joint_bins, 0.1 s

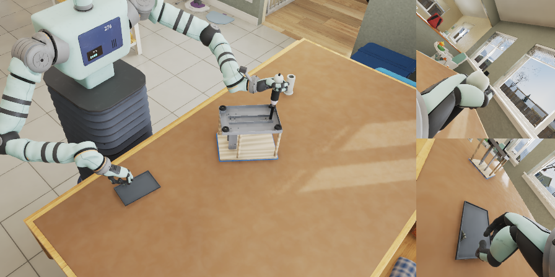R joints 10 47 -21 112 70 -70 10, 407 -244 804, -3 -2 -100, 75 66 -4, 4, tips 14 27 90, 15 51 92, 5 36 62. L joints 57 45 -53 76 129 65 -6, 728 277 1086, 94 -33 11, -33 -94 -4, 0, tips 31 -55 85, 17 -30 60, 5 -29 59. Torso joints 279. Base. Camera 1162 -674 1892, -44 54 -72, 77 64 1

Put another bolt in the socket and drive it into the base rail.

128 128 128 128 128 128 128 10 128 128 128 128 128 128 128 128 128 128 127 128 128 128 129 127 0 128 128 128 128 128 128 128 128 128 128 128 128 128
